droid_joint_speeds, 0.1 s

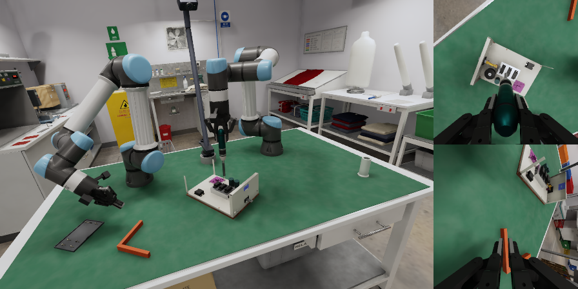R joints -56 -4 134 96 60 -33, 402 -473 867, 14 69 -71, 49 58 65, 8. L joints 38 6 90 97 90 5, 399 -21 1064, 1 -1 -100, -54 -84 1, 30. Camera 1167 -251 1360, -89 24 -38, 29 95 -8

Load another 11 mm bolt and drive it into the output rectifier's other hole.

[0.02, 0.08, -0.07, 0.19, 0.11, -0.57, 0.89, -0.11, -0.09, 0.30, 0.21, 0.00, -0.11, 0.77]
